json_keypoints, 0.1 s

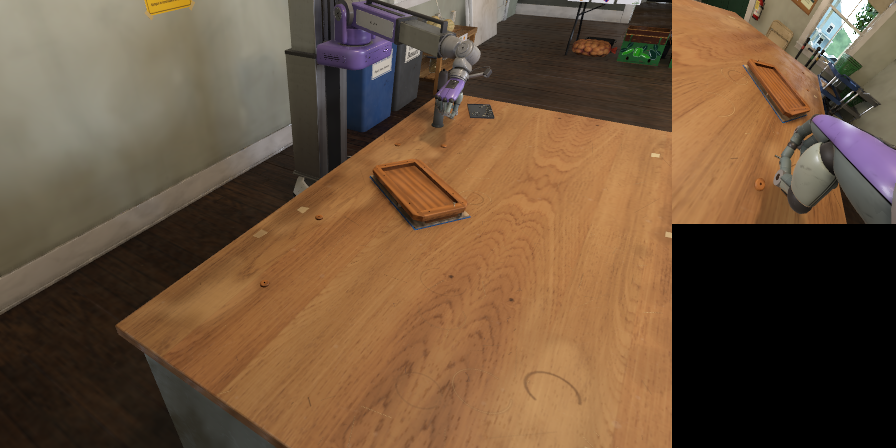R 693 -394 101, 7 -6 -100, -12 -99 5, 0, tips 18 44 102, 20 54 103, 7 33 74, -8 29 68, -17 31 60. Base. Camera 1205 -1810 698, -47 67 -58, 82 57 -2
{"arm": {"points": [685.1, -387.2, 220.9, 694.1, -384.1, 100.8, 691.8, -403.9, 101.8], "thumb": [17.9, 43.5, 102.2], "index": [20.1, 54.1, 102.7], "middle": [6.6, 32.8, 74.5], "ring": [-8.1, 29.3, 67.8], "little": [-16.9, 31.1, 59.9]}, "base": [0.0, 0.0, 0.000]}

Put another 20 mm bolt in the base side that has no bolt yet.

{"arm": {"points": [692.0, -436.5, 220.6, 686.0, -439.5, 100.4, 688.4, -459.2, 102.4], "thumb": [18.6, 47.6, 99.2], "index": [20.1, 51.1, 100.7], "middle": [6.6, 32.8, 70.5], "ring": [-8.1, 29.3, 63.8], "little": [-15.9, 31.1, 58.4]}}
